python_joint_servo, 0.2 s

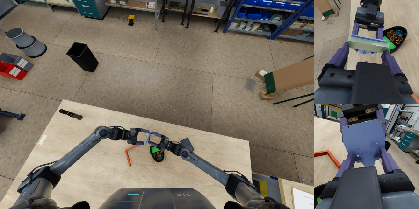R joints -4 27 -60 79 -4 37 -20, 269 43 149, 40 92 -1, 82 -35 45, 68. L joints 2 46 -43 102 -51 5 -24, 268 84 183, -6 -83 -55, -82 35 -44, 84. Torso joints 622. Base. Head 0 69. Camera 216 0 969, 36 0 -93, 0 -100 0
right.servo_j([-0.071, 0.467, -1.048, 1.376, -0.075, 0.641, -0.350])
right.gripper.move(0.068)
left.servo_j([0.037, 0.799, -0.745, 1.786, -0.885, 0.083, -0.419])
left.gripper.move(0.084)
torso.move(0.622)
base.move(0.000, 0.000, 0.000)
head.move(0.001, 1.200)

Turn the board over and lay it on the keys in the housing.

right.servo_j([-0.068, 0.461, -1.049, 1.372, -0.076, 0.639, -0.349])
right.gripper.move(0.048)
left.servo_j([0.037, 0.799, -0.745, 1.786, -0.886, 0.085, -0.419])
left.gripper.move(0.070)
